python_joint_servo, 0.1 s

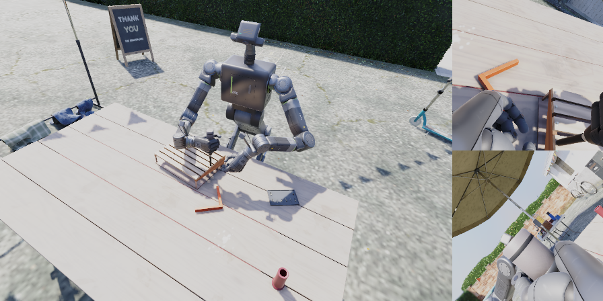R joints 42 11 -31 73 124 -71 5, 447 53 243, -72 69 9, 70 70 17, 0, tips 37 65 102, 20 35 72, 6 34 72, -9 29 69, -21 28 68. L joints 39 39 -37 104 64 -64 71, 496 90 125, -17 -79 -59, -92 -8 37, 5, tips 17 -33 106, 18 -62 108, 7 -44 74, -10 -41 66, -21 -39 59. Torso joints 271. Base. Camera 1292 431 948, -70 -29 -65, -42 90 5
right.servo_j([0.732, 0.197, -0.544, 1.279, 2.169, -1.242, 0.084])
right.gripper.move(0.000)
right.move_thumb(0.037, 0.065, 0.102)
right.move_index(0.020, 0.035, 0.072)
right.move_middle(0.006, 0.034, 0.072)
right.move_ring(-0.009, 0.029, 0.069)
right.move_little(-0.021, 0.028, 0.068)
left.servo_j([0.686, 0.676, -0.648, 1.823, 1.116, -1.116, 1.233])
left.gripper.move(0.005)
left.move_thumb(0.017, -0.033, 0.106)
left.move_index(0.018, -0.062, 0.108)
left.move_middle(0.007, -0.044, 0.074)
left.move_ring(-0.010, -0.041, 0.066)
left.move_little(-0.021, -0.039, 0.059)
torso.move(0.271)
base.move(0.000, 0.000, 0.000)

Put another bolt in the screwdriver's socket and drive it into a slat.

right.servo_j([0.724, 0.193, -0.543, 1.266, 2.173, -1.246, 0.076])
right.move_thumb(0.034, 0.074, 0.097)
right.move_index(0.022, 0.045, 0.054)
right.move_middle(0.005, 0.042, 0.053)
right.move_ring(-0.010, 0.043, 0.051)
right.move_little(-0.022, 0.039, 0.048)
left.move_ring(-0.010, -0.041, 0.065)
